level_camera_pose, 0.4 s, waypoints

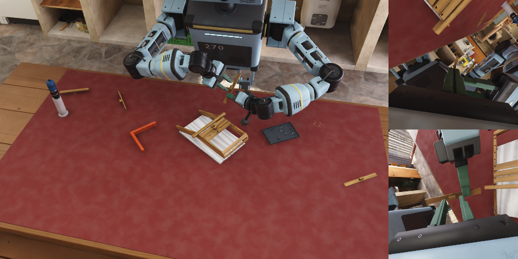R 113 1022 1198, 61 77 21, -49 57 -66, 30. L 125 1071 1178, -62 31 72, -61 -76 -21, 3. Base. Camera 1241, -2 74 67, 100 3 0
R528756550561577521451557434030 L531768544438531572439424479003 B500500500

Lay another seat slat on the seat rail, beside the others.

R532760551 L531768544438531572439424479000
